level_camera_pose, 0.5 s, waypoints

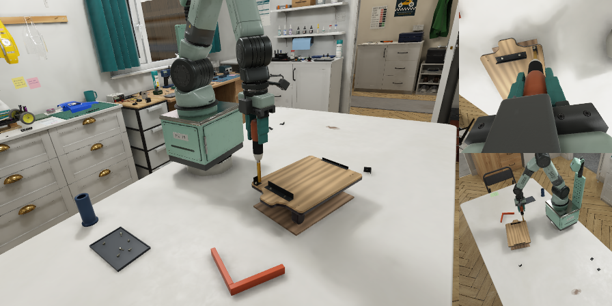R 56 283 724, 0 100 1, -58 0 81, 34. Camera 517, -3 41 91, 100 8 0
R514571431500600501442500581034

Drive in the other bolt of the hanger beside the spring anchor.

R514570431500600500441500580000
